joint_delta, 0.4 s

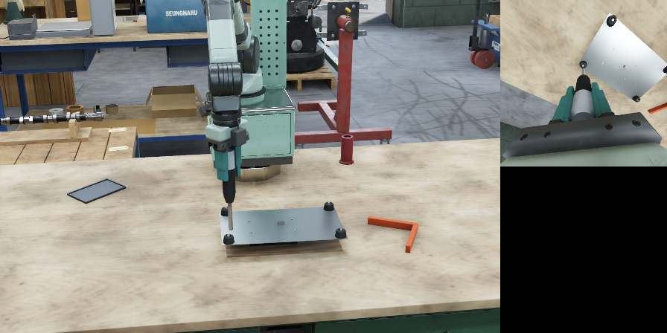R joints 16 44 12 85 -10 52 -42, 551 -106 227, 1 1 -100, -67 75 0, 31. Camera 2013 -197 838, -92 9 -38, 10 99 -2

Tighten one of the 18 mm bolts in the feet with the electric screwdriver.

R506503498517498481496469
